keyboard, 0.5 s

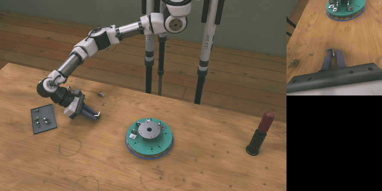R -222 847 743, 71 70 -4, -6 0 -100, 16. Base. Camera 869, -1 70 71, 100 1 0

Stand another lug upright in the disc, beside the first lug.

> x16
